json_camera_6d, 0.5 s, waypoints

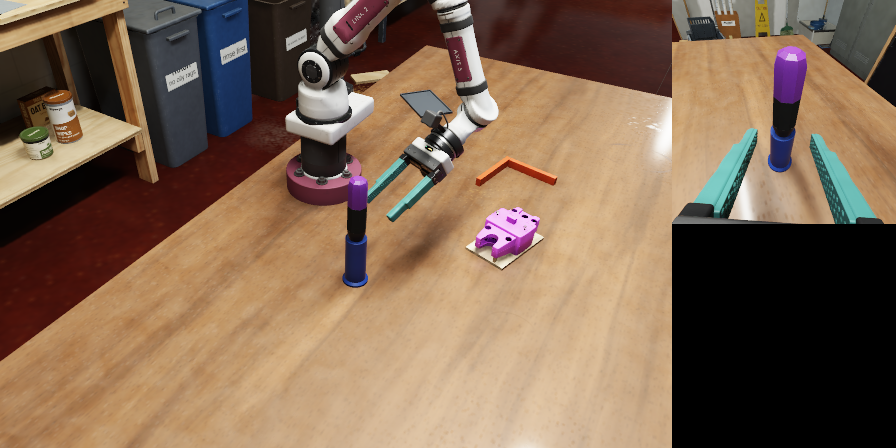R 81 -34 1064, -72 69 -9, -56 -50 66, 58. Camera 1528, 0 -79 -61
{"arm": {"position": [0.081, -0.034, 1.064], "rotation": [-0.414, -0.523, -0.745, -0.562, -0.497, 0.661], "gripper": 0.058}}

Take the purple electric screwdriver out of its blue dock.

{"arm": {"position": [0.030, -0.002, 1.043], "rotation": [-0.401, -0.522, -0.753, -0.575, -0.496, 0.650], "gripper": 0.054}}
